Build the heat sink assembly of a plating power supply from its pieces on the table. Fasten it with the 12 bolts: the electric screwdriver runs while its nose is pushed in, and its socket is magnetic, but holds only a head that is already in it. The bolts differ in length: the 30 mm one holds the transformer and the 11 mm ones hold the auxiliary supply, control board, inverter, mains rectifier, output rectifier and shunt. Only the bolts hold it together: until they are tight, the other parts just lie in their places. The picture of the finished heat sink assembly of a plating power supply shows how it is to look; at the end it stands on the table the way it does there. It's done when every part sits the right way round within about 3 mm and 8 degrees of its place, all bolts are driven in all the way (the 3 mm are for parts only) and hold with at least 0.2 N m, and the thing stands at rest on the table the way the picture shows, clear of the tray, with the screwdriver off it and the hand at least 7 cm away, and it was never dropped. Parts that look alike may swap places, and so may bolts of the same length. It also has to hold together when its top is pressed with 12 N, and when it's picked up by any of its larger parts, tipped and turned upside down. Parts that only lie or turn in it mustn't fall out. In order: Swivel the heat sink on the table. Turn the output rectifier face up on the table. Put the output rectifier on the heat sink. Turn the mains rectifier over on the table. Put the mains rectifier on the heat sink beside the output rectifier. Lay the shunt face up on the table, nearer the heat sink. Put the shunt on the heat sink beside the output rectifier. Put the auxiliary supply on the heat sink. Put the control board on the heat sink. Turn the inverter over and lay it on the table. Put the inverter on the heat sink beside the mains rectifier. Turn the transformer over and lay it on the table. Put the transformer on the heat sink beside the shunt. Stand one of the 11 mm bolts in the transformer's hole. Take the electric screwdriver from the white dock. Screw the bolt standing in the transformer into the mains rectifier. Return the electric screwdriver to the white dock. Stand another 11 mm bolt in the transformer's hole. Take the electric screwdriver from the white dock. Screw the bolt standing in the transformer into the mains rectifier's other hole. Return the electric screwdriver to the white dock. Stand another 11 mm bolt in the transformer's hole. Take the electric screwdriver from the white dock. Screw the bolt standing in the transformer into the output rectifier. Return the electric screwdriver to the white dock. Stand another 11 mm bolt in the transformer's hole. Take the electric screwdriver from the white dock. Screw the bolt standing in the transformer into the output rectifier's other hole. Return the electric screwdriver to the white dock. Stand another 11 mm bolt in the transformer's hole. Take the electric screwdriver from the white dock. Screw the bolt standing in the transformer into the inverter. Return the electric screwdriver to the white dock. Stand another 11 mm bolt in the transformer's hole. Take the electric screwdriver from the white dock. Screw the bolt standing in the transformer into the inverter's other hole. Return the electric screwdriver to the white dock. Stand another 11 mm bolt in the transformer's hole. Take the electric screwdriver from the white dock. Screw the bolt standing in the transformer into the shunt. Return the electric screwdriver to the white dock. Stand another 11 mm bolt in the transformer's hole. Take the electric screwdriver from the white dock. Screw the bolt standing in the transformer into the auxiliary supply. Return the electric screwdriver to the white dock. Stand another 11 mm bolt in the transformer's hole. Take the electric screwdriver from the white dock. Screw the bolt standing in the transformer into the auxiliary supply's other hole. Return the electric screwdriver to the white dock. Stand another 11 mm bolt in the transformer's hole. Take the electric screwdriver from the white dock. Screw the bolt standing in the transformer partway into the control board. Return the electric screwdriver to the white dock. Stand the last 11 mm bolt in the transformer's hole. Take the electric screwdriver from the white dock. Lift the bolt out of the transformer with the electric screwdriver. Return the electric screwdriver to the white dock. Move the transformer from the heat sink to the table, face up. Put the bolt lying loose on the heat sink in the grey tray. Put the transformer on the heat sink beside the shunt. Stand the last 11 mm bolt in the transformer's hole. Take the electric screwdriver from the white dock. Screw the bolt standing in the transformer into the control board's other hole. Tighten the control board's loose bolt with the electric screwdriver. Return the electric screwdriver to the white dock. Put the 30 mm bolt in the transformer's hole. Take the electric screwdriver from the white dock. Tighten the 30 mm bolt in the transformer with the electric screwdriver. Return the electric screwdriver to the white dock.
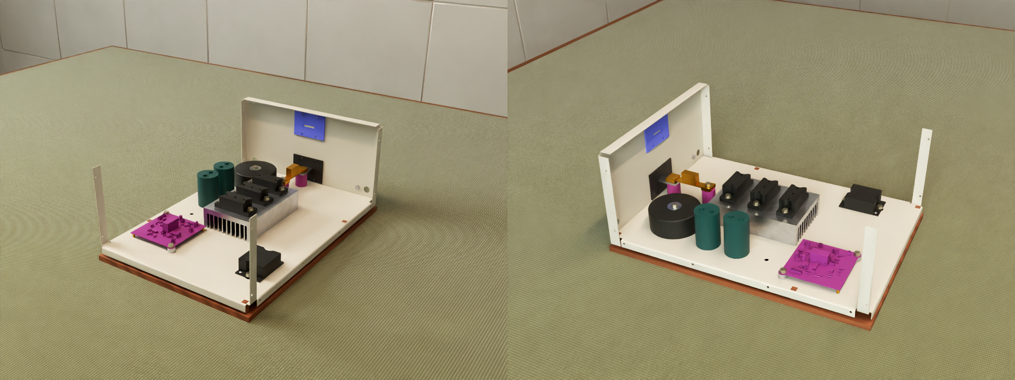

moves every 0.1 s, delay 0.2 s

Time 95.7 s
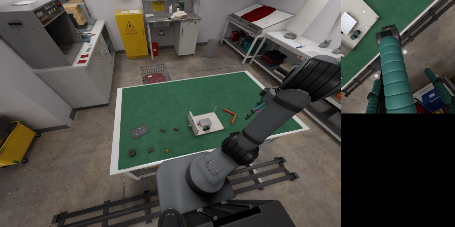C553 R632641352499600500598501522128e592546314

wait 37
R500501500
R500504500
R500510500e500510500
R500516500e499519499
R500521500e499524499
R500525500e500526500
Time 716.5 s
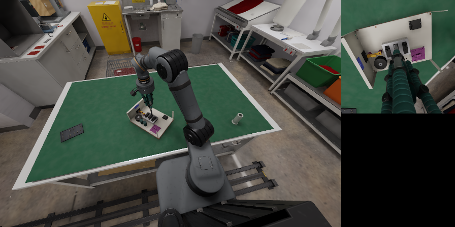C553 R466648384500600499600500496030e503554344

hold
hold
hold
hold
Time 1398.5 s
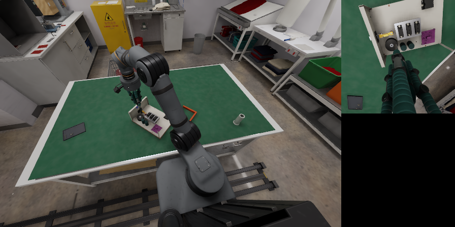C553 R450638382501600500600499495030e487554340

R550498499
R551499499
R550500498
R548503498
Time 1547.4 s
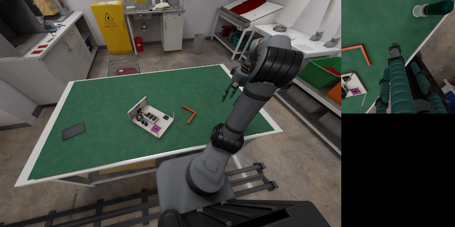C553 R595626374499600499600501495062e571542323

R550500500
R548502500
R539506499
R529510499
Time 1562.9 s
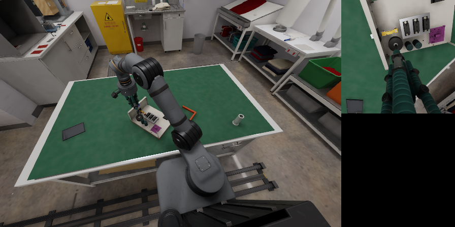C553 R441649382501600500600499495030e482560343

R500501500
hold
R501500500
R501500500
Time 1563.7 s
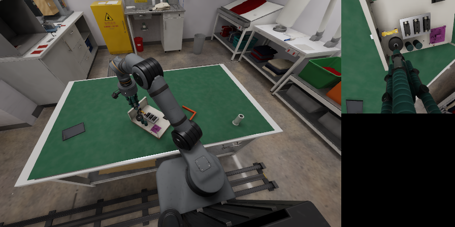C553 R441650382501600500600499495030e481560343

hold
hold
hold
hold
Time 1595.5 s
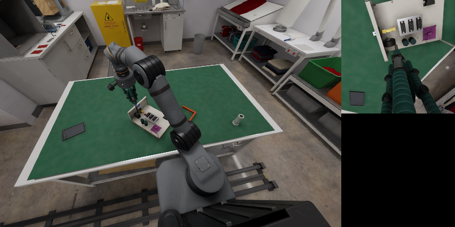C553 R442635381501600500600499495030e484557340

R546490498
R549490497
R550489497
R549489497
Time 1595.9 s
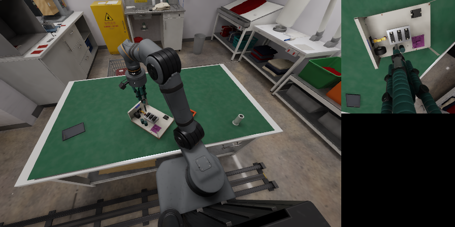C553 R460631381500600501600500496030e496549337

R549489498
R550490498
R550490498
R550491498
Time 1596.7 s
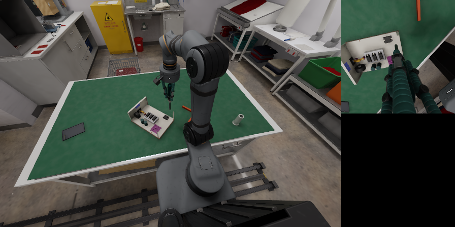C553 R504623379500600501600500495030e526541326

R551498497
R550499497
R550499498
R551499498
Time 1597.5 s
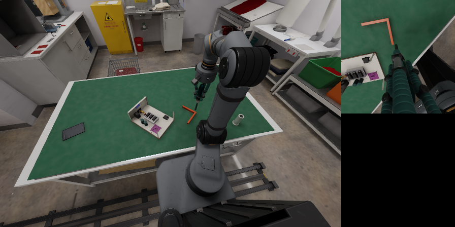C553 R548623377500600500600500496030e546539318

R550500498
R550501499
R550503498
R549505498
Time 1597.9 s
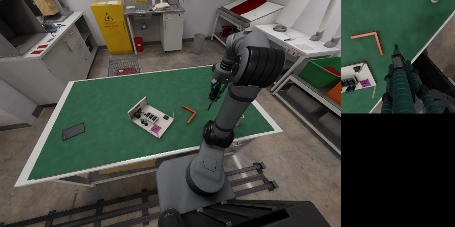C553 R570623376500600500600500496030e555540319

R549507498
R550507498
R551507498
R550508498
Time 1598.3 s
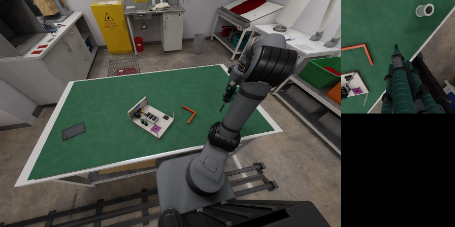C553 R589625376499600500600501496030e565541322

R550508498
R549508497
R546509497
R541512498501501499500
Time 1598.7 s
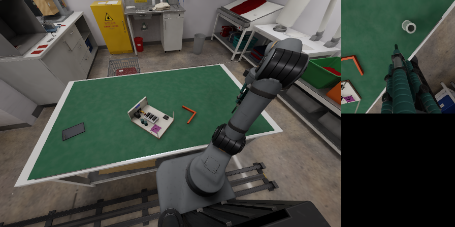C553 R614630375499600500600501496030e579545327

R530517499
R519522500
R508526500
R501529501
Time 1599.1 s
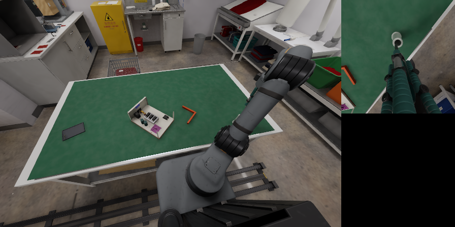C553 R630637374500600501600501495030e590551330

R498530501
R498529500
R499526500
R500520500
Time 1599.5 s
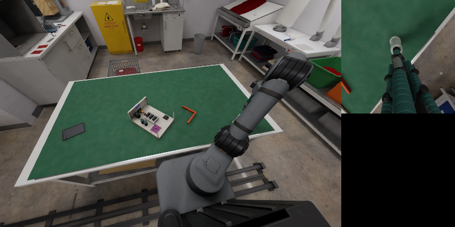C553 R632650374500600501600500494030e594553333

R499514499
R499509499
R500505500
hold
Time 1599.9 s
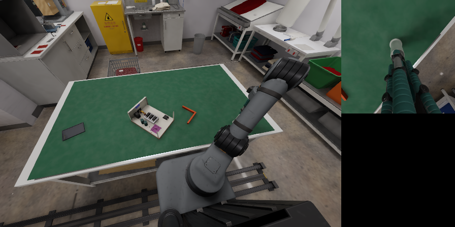C553 R631659374500600501600500495030e596556335

R500500500
hold
hold
hold
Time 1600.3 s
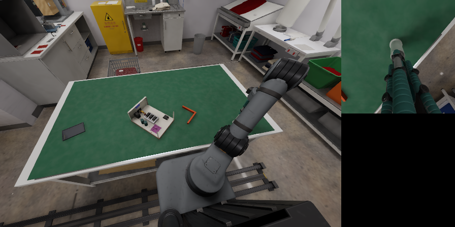C553 R631660374500600501600500494030e596556336

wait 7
R500500501500500500528
hold
R500500500
hold
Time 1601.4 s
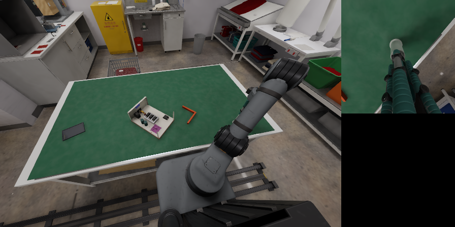C553 R632660374500600501600500494033e596556336

hold
hold
hold
hold
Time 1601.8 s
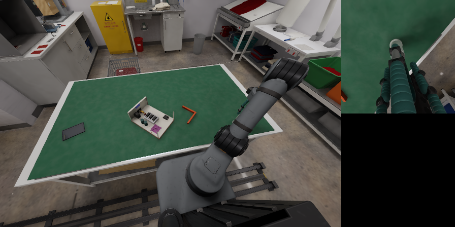C553 R632660374500600501600500495058e596557336

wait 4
R500499500
R500497500
R500492500
R500483500e499495492
R500473500
R500463499
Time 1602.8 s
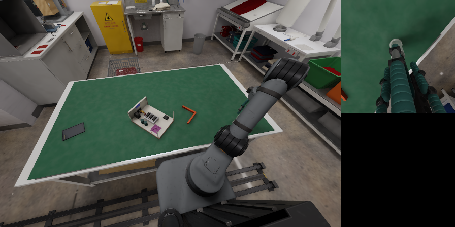C553 R632658374500600501600500495058e596556335

R499458500
R499456500
R496458500500498501500
R488464501500495501500
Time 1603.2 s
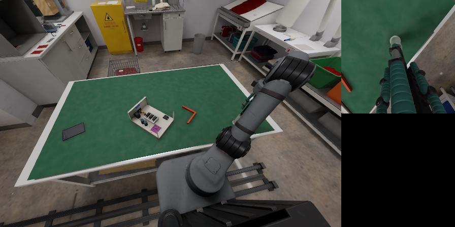C553 R631643374500600501600500495058e593552331

R476474502500491501486
R463485502500486501500
R455493501500483501500
R451498502500481501500
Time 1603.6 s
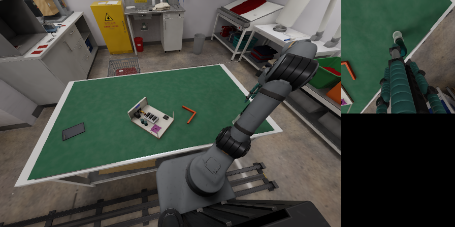C553 R626627375499600502600501502055e588549328

R449500502501480502500
R448500502501480502500
R448499502501480502500
R448500502501480502500
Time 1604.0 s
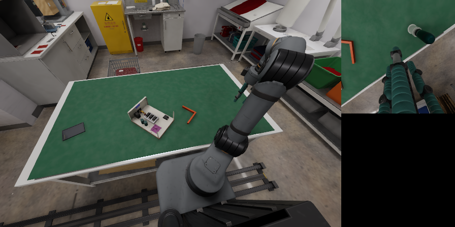C553 R605625375498600503595501530044e577543323

R448500502501480502500
R449500502501480501500
R448500502502480501500
R448500502502480501500
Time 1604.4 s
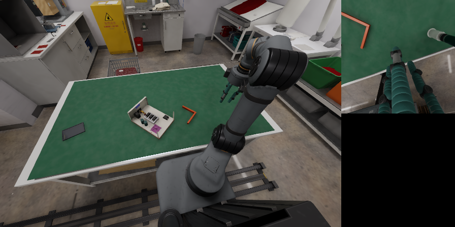C553 R582625376495600505582502557044e566541318

R449499502502480501500
R449499502502480502500
R448500502502480502500
R449500502502480501500
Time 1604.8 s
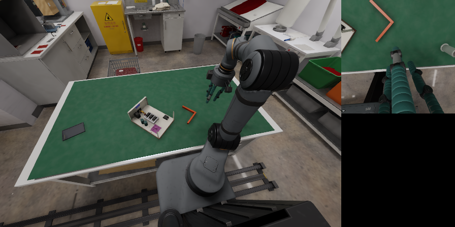C553 R560625376493600506560499580044e558539315

R449500502502480501500
R448500502503480501500
R448500502504480501500
R448500502503480501500
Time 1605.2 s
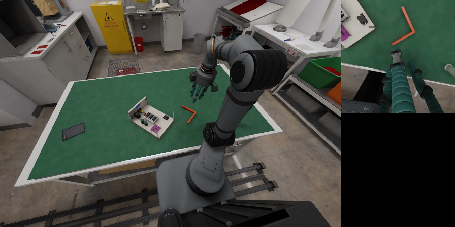C553 R537625377490599506533497594044e552539315

R449500503503480500500
R449500503504480500500
R449500503504480501500
R449500502504480501500
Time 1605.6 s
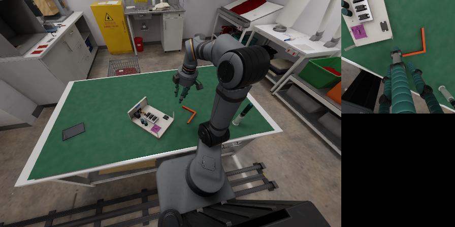C553 R514625378488599508503493600044e544539319

R448500503504480500500
R448500502504481500500
R449502502504481500500
R452507502504482500500
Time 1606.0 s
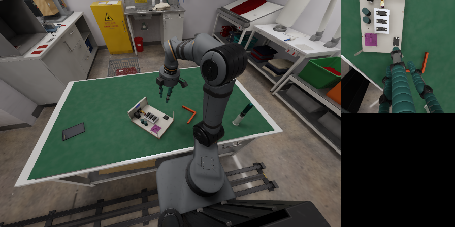C553 R492625379486599509473487595044e534540324

R456515502504483501500
R461524501504485501500
R466532500503487500500
R468538501503488500500
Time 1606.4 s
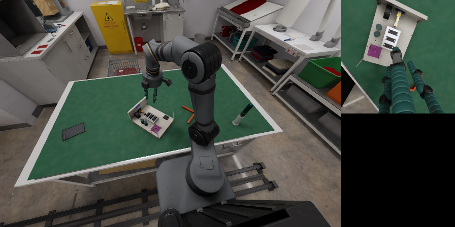C553 R471629380484598510447482583044e521543330

R469541502503488501500
R471541502504488501500
R472539502504489500500
R474535502503490500500
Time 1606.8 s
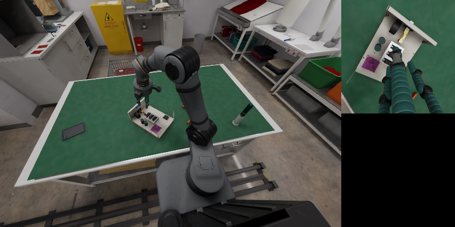C553 R456645380482598511432480570044e509548336

R478529502502492501500
R485521502502495501500
R493512501502497501500
R498504501
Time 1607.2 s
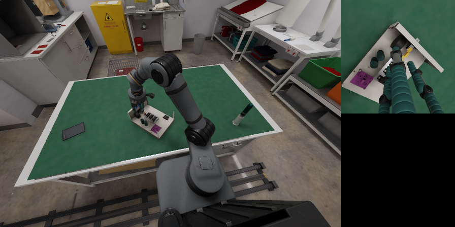C553 R444660381481597512422478558044e497556341

hold
R501500501
hold
hold
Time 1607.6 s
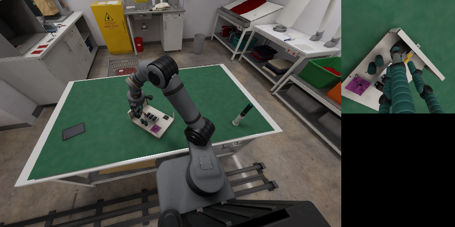C553 R442663381480597513420476555044e495558342

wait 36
R500500500500500500503
R500502500
R499505500500500500496
R498511500
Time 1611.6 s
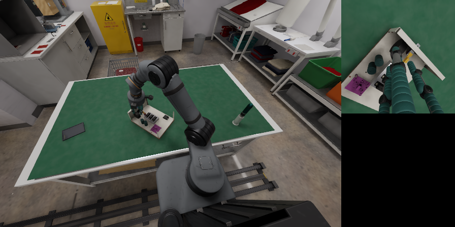C553 R442663381480597513420476556046e495558342

R497515501
R496516502
R496515502500501500500
R497514501
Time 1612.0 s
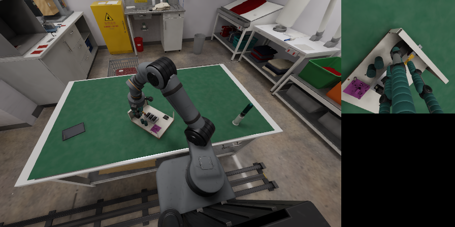C553 R442667381480597513420476556042e493560343

R498511501
R499507501
R500504501500500500478
R500502501
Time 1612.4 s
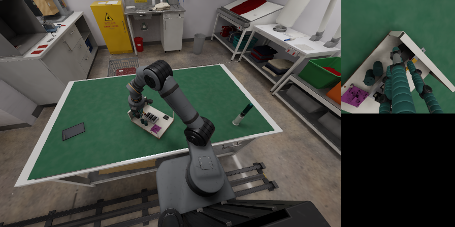C553 R440674382481597513421477556042e490564345

R499501500
hold
hold
hold
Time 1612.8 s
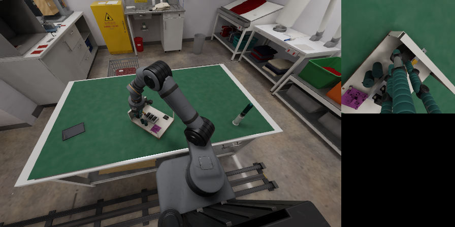C553 R440675382481597513421477557028e489565346

hold
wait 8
R501499500
R502497499
R503495498
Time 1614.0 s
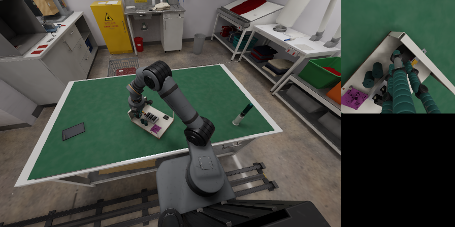C553 R440675382481597513421476556027e489565345

R505494497
R506493496
R507490495
R508489495
